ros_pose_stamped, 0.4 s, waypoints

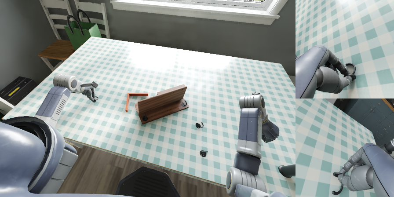R 457 -449 30, -4 -13 -99, -27 -95 14, 0, tips 15 41 124, 17 52 125, 6 44 71, -10 40 63, -21 40 57. L 447 457 29, -15 -4 -99, -94 -29 15, 0, tips 15 -39 124, 17 -50 125, 7 -44 72, -10 -41 63, -21 -39 58. Base. Head 15 53. Camera 105 20 623, 58 16 -80, 26 -97 0
right_pose: {position: {x: 0.4568, y: -0.4491, z: 0.0300}, orientation: {x: 0.988, y: -0.139, z: -0.009, w: 0.068}}
right_gripper: {position: 0.0000}
right_thumb: {thumb_x: 0.0152, thumb_y: 0.0414, thumb_z: 0.1238}
right_index: {index_x: 0.0167, index_y: 0.0523, index_z: 0.1250}
right_middle: {middle_x: 0.0064, middle_y: 0.0438, middle_z: 0.0712}
right_ring: {ring_x: -0.0096, ring_y: 0.0404, ring_z: 0.0629}
right_little: {little_x: -0.0214, little_y: 0.0396, little_z: 0.0571}
left_pose: {position: {x: 0.4469, y: 0.4571, z: 0.0290}, orientation: {x: 0.802, y: -0.592, z: -0.047, w: 0.060}}
left_gripper: {position: 0.0000}
left_thumb: {thumb_x: 0.0152, thumb_y: -0.0394, thumb_z: 0.1240}
left_index: {index_x: 0.0173, index_y: -0.0498, index_z: 0.1248}
left_middle: {middle_x: 0.0066, middle_y: -0.0436, middle_z: 0.0719}
left_ring: {ring_x: -0.0096, ring_y: -0.0406, ring_z: 0.0634}
left_little: {little_x: -0.0209, little_y: -0.0394, little_z: 0.0577}
base: {forward: 0.0000, left: 0.0000, turn_left: 0.000}
head: {pan: 0.263, tilt: 0.926}

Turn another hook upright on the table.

right_pose: {position: {x: 0.4573, y: -0.4526, z: 0.0370}, orientation: {x: 0.996, y: -0.085, z: -0.003, w: -0.014}}
right_thumb: {thumb_x: 0.0160, thumb_y: 0.0472, thumb_z: 0.1221}
right_index: {index_x: 0.0174, index_y: 0.0481, index_z: 0.1231}
right_middle: {middle_x: 0.0064, middle_y: 0.0438, middle_z: 0.0661}
right_ring: {ring_x: -0.0096, ring_y: 0.0414, ring_z: 0.0600}
right_little: {little_x: -0.0213, little_y: 0.0408, little_z: 0.0537}
left_pose: {position: {x: 0.4459, y: 0.4549, z: 0.0351}, orientation: {x: 0.853, y: -0.522, z: -0.008, w: 0.007}}
left_gripper: {position: 0.0002}
left_thumb: {thumb_x: 0.0153, thumb_y: -0.0446, thumb_z: 0.1222}
left_index: {index_x: 0.0182, index_y: -0.0446, index_z: 0.1233}
left_middle: {middle_x: 0.0066, middle_y: -0.0436, middle_z: 0.0673}
left_ring: {ring_x: -0.0096, ring_y: -0.0415, ring_z: 0.0599}
left_little: {little_x: -0.0207, little_y: -0.0394, little_z: 0.0542}
base: {forward: -0.0001, left: -0.0002, turn_left: 0.000}
